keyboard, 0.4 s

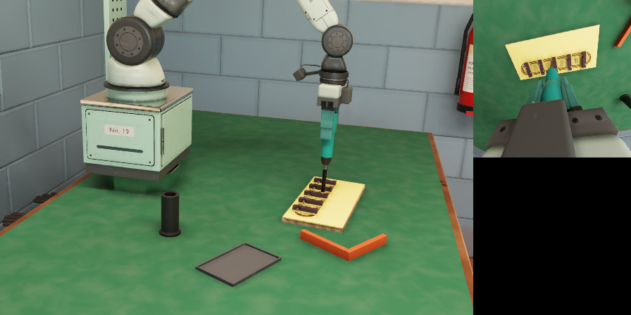R 238 370 1381, 0 100 0, -36 0 -93, 34. Camera 552, 1 31 95, 100 -4 0

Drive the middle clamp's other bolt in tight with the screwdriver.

> f2 x34
